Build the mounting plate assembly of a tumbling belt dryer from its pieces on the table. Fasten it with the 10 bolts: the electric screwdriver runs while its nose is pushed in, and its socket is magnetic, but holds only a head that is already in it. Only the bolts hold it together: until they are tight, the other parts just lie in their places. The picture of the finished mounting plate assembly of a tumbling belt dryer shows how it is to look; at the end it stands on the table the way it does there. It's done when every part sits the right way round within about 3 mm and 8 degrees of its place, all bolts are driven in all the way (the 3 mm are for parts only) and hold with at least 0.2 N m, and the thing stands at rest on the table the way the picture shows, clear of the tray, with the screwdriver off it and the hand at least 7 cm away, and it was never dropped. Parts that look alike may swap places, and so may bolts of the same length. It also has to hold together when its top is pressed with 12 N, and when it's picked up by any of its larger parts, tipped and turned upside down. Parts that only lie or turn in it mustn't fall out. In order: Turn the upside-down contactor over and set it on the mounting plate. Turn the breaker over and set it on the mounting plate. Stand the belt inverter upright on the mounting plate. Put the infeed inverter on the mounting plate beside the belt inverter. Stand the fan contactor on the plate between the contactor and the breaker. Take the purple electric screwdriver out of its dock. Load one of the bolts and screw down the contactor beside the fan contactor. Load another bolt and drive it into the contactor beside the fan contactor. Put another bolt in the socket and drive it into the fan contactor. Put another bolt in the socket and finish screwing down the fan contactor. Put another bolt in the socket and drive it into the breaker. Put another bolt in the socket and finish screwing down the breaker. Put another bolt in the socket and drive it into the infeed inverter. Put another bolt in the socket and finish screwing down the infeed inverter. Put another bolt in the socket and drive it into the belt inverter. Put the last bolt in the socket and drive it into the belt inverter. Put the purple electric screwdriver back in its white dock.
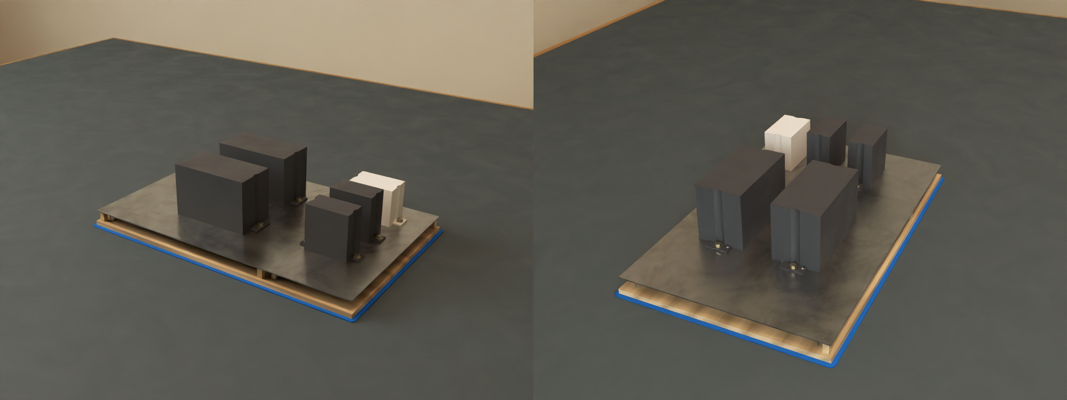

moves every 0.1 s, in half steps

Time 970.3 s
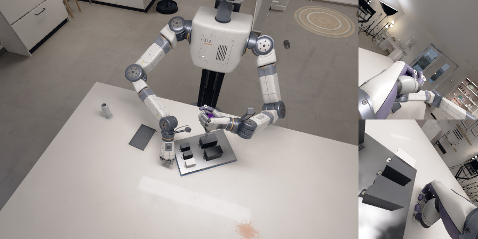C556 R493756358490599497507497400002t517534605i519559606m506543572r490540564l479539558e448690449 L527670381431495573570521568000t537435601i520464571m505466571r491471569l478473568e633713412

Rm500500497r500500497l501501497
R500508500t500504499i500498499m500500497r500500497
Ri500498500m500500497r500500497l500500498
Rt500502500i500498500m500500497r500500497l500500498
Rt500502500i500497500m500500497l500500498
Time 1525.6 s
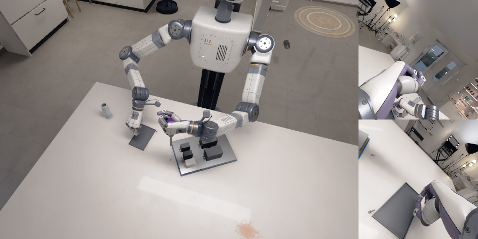C556 R448744394494599489471488405000t517540606i519550608m506545563r490543556l478542551e430700501 L484672376431500573572513568000t536435602i520463570m505465570r491470567l479472567e594708405

R478520510508530490500
R488518506506520494500
R494514504504512496500 Lm500492487
R498510502
hold
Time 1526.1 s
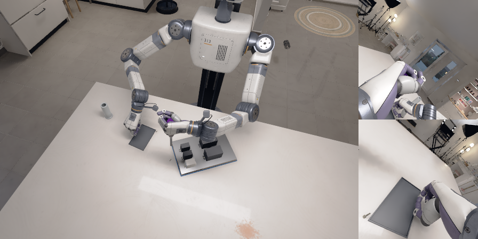C556 R446748395498600494458493409000t517540606i519550608m506545563r490543556l478542551e432703500 L484672376431500573572513568000t536435602i520463570m505465570r491470567l479472567e594708405

Ll498488480
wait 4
R500506500 Lt498496497r499487482
R500514500
R500522502 Ll499487480
R498524502
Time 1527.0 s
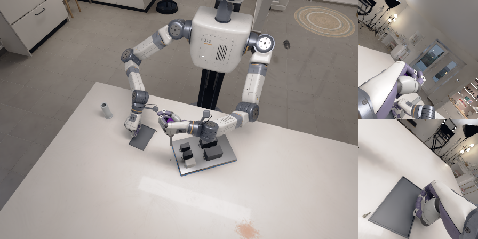C556 R446750395497600494459493409000t517540606i519550608m506545563r490543556l478542551e432704500 L484672376431500573572513568000t536434601i520463570m505465570r491470567l479472567e594708405

R498524500
R500520500
R502512500
Ll498488480
Lt498497499
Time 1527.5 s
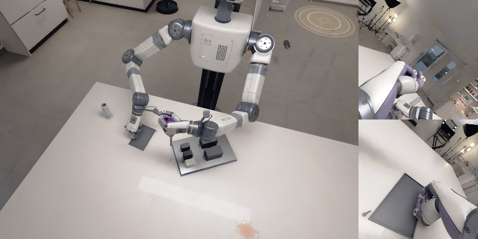C556 R445754395497600494459493409000t517540606i519550608m506545563r490543556l478542551e433705501 L484672376431500573572513568000t536435602i520463570m505465570r491470567l479472567e594708405

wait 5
R500500500
R500502500
R500502502
R500502502
R500502500
Lr499487483
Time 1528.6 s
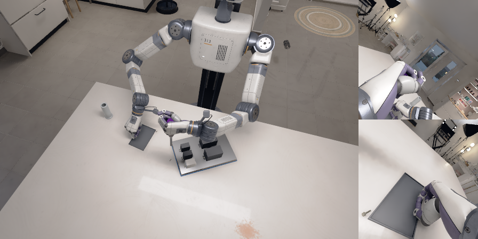C556 R445755395497600494459493409000t517540606i519550608m506545563r490543556l478542551e434705501 L484672376431500573572513568000t536435602i520463570m505465570r491470567l479472567e594708405

R502502498
Li502493487
R500502500
R500500500
Lt498496498
Li501493487
hold
Ll499487480
Lr498487483
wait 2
R498498502 Lt498496497
hold
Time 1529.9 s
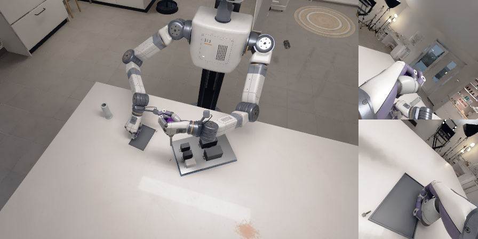C556 R445755395497600494459493409000t517540606i519550608m506545563r490543556l478542551e434705500 L484672376431500573572513568000t536435602i520463570m505465570r491470567l479472567e594708405

R492498504
R490498506
R486498508 Ll498488480
R486500508
R482502510
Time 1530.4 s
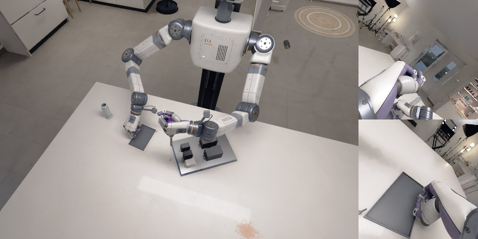C556 R443754396498600493459493409000t519540606i519550607m506545563r490543556l478542551e433704502 L485672375431500573572513568000t536434601i520463570m505465570r491470567l479472567e594708405

R480502512
R478502512
R476504512 Lr499487482
R474504512 Lt498497499
R472504514
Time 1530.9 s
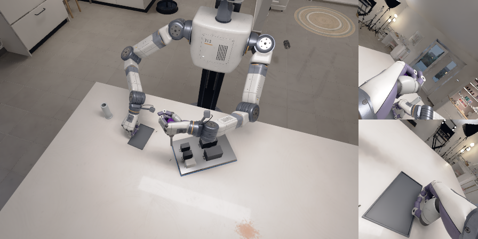C556 R441754397498600493459493409000t522540606i519550607m506545563r490543556l478542551e432703504 L485672375431500573572514568000t536435602i520463569m505465570r491470567l479472567e594708405

R472504514
R472504512
R472504512 Ll499487480
R474504512
R476498510 Lm500492486
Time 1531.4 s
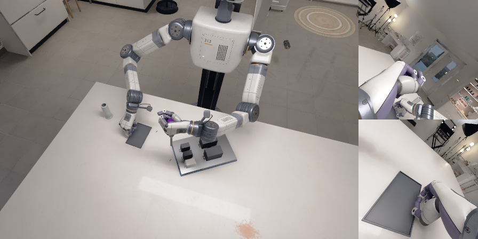C556 R437754399498600493459493409000t522540606i519550607m506545563r490543556l478542551e430701506 L485672375431500573572514568000t536435602i520463569m505465570r491470567l479472567e594708405

R478492508
R484480506 Ll498488480
R498468502
R504462500t500507496
R504462498
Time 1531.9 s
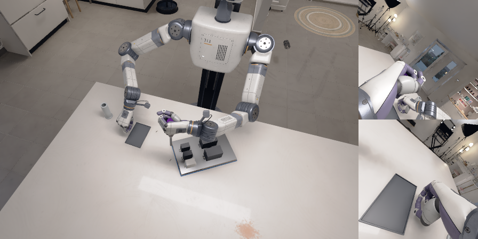C556 R435748400497600494458493409000t518540606i519550608m506545563r490543556l478542551e428697507 L484672376431500573572513568000t536435602i520463569m506465570r491470567l479472567e594708405

R502464498
R502466500
R502470502
R502474502
R500484500 Lr498487483
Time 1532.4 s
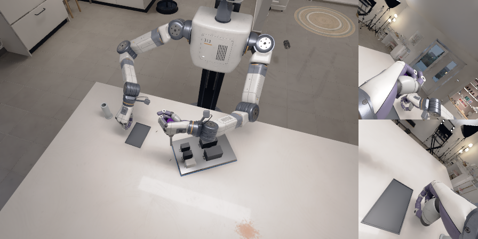C556 R435740400497600494459493409000t518540606i519550608m506545563r490543556l478542551e427695506 L484672376431500573572513568000t536435602i520463569m506465570r491470567l479472567e594708405

hold
Lt498496498m500492487
hold
Ll499487480
hold
hold
Lt498496497
hold
Ll498488480
hold
hold
Lt498497498
hold
hold
hold
hold
Lt498497499
Lr499487482
Ll499487480
hold
hold
hold
Ll498488480
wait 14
Lm499492487
hold
hold
hold
Lm500492487
hold
hold
Ll499487480
Lt499496498
hold
hold
hold
hold
Lr498487483
hold
hold
Ll498488480
Lt498496498
hold
hold
hold
hold
hold
hold
hold
Lt497496498
hold
Li501493486
hold
hold
Lt498496497
hold
Lr499487482
Lm500492488
Lt498497498
hold
Li501493487
hold
hold
Ll499487480
hold
hold
hold
hold
hold
Lt499497499
hold
hold
Lm500492487
Ll498488480
hold
hold
hold
hold
hold
hold
Lt498496498
hold
Ll499487480
hold
hold
hold
Ll498488480
hold
hold
hold
Lt498496497r498487483
hold
hold
Li502493487
hold
hold
Ll499487480
Li501493487
hold
Lt498497499
Lr499487483l498488480
R502496500502496500500t500505497i501496497m500500501r500500501l500500501 L508498502
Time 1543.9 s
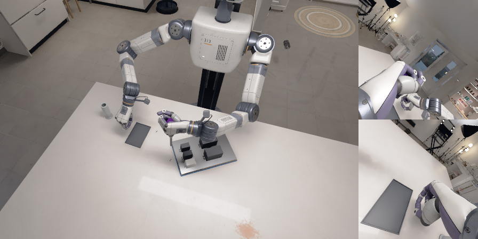C556 R435740400497600494459493409000t518540606i519550608m506545563r490543556l478542551e427694506 L484672376431500573572513568000t536435602i520463569m506465570r491470567l479472567e594708405

R502494500504492500500t500500499i500502499m500498504r500498503l500500503 L520500504
R506488500508482502500t500495500i499508500m500500506r500498506l500499505 L540500507
R512482500514472504500t499493501i498509500m500498508r500497506l500498504 L562500511
R514474498518464506500i499507501m500500507r500500503l500499503 L580500511
R516470496522456508500t500497500r500500502 L592498511
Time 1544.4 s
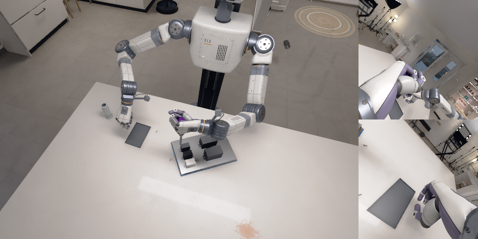C556 R437735400494600504480503402003t517534607i518560608m507543573r490540562l478540557e425692503 L498672378431500572572513569000t536435602i520463569m506465570r491470567l479472567e604712407

R518468496524452508500r500501504l501499503 L596494513
R520468498524450506500m500500501l501499503 L596494515
R520468498524450506500r500500502 L592496515500502498500
R520466498524450506500 L586496513l499487480
R522468498524450508500 L570498511
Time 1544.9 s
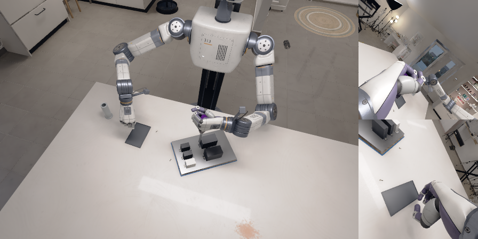C556 R442727400483597520522523405004t518533606i518560608m507543574r490540566l479539560e425688493 L521671381431500572572512569000t536435602i520463569m506465570r491470567l479472567e623715411

R520468498526450508500 L550500507
R522472500526448506500 L526500504e524498506
R524474500524448506500 Ll498488480
R526480500520450504500 Lt497496498
R530484500518450500500 L500498500
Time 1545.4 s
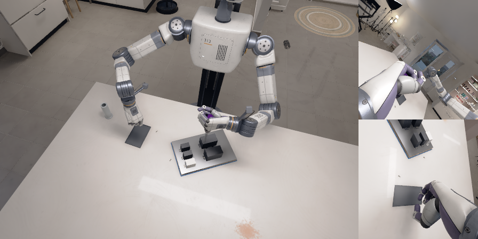C556 R447721400467590527559542431004t518533606i518561608m507543574r490540566l479539560e427686479 L526671381431500573572513568000t536435602i520463569m506465570r491470567l479472567e629716413

R534488502514446498500
R536494502512446496500
R536498504512446494500
R536500504512446492500
R534502504512446492500 Lt498496497
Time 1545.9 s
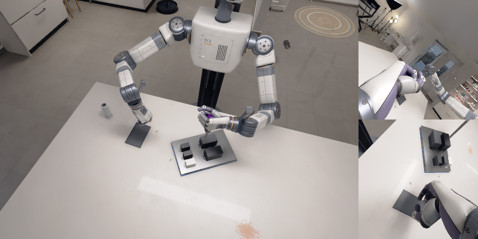C556 R456720400460590519585544471004t518533606i518561608m507543574r490540566l479539560e431686471 L526671381431500573572513568000t535435602i520463569m506465570r491470567l479472567e629716413

R536502504512446492500e512492470
R532504502512446492500e506480470 Lr498487482
R530510502510446492500e506478472
R524516502510446492500e506480474
R522524504510446492500e508482476
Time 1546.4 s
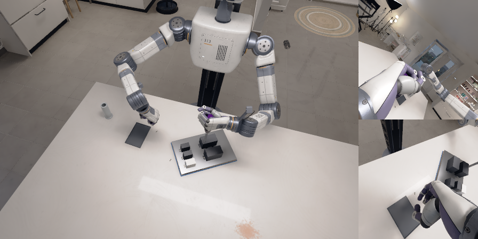C556 R464722400459591507590539519004t518533606i518561608m507543574r490540566l479539560e433682463 L526671381431500573572513568000t536434601i520463569m506465570r491470567l479472567e629716413

R516528504510446492500e508482476
R514530502510448490500e510486478
R512532502510448486500e508486480
R512534502508448482500 Lt499497499
R512532502508450478500
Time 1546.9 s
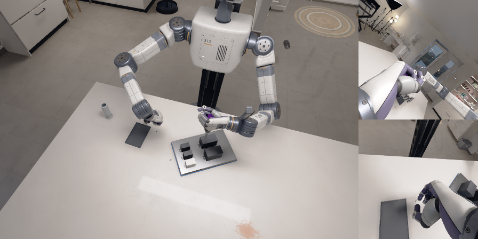C556 R468731401469595498575526561004t518533606i518561608m507543574r490540566l479539560e435679458 L526671381431500573572513568000t536435602i520463569m506465570r491470567l479472567e629716413

R514532504508450476500e512498484
R510532502508450476500e510490482 Ll499487480
R510532502506448476500e512486478 Lt498497498
R510532500506450476500 Lr499487483
R508530500506450476500e518496476
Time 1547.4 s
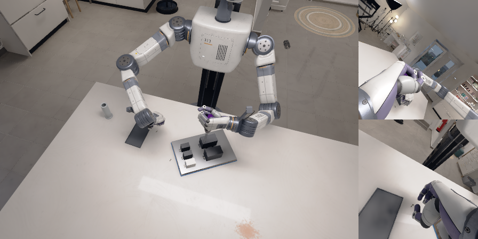C556 R471739401492600495545508589004t518533606i518560608m507543574r490540566l479539560e439678454 L526671381431500573572513568000t536435602i520463569m506465570r491470567l479472567e629716413

R508534500508452478500e520494474
R510532498506454478500
R510532500506460482500
R508530500504470486500
R504526500504480490500 Ll498488481
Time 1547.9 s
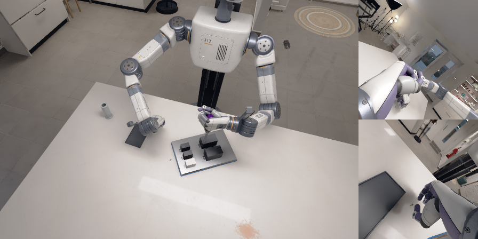C556 R474747401509600501513498599004t518533606i518561608m507543574r490540566l479539560e444680448 L526671381431500573572513568000t536435602i520463569m506465570r491470567l479472567e629716413

R502518500
R502510500500496498500
hold
R500502502
hold
hold
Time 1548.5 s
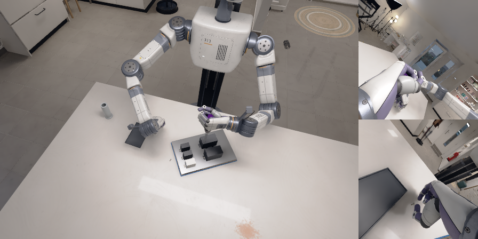C556 R474749401511599502510497599004t518533606i518561608m507543574r490540566l479539560e445681448 L526671381431500573572513568000t536435602i520463569m506465570r491470567l479472567e629716413

hold
hold
hold
Lt498496498
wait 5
Lm499492487
hold
hold
Rt500498500i500502500
R500504500t500497500i500503500
R500512500
R500522500e504502494
R500526500 Ll499487480
